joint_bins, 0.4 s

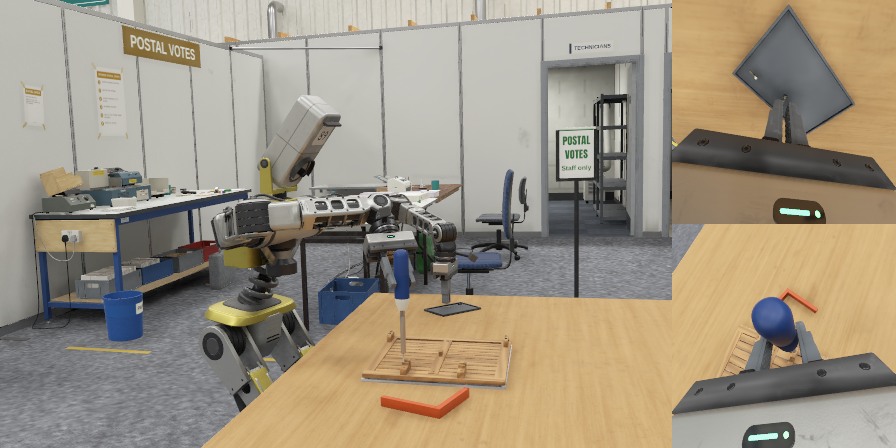R joints 104 39 -99 93 -125 92 -87, 589 -275 223, 55 -47 -69, -65 -76 0, 33. L joints 82 76 -94 109 -96 80 42, 386 368 31, 0 0 -100, 15 -99 0, 6. Torso joints 315. Base. Camera 1326 -1593 529, -56 82 -12, 83 56 -4

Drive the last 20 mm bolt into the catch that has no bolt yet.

126 128 127 127 126 126 128 55 125 128 127 128 126 124 126 19 128 128 128 128
